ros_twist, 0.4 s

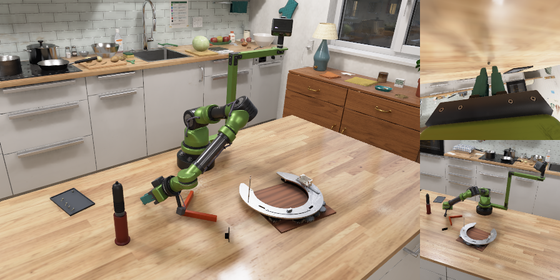R 157 -330 31, -72 -33 -62, 41 -91 0, 12. Camera 1101 -796 747, -71 56 -42, 61 79 3

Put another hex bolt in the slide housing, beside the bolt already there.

twist: {linear: {x: -0.013, y: -0.008, z: -0.027}, angular: {x: 0.00, y: 0.01, z: 0.09}}
gripper: {position: 0.012}
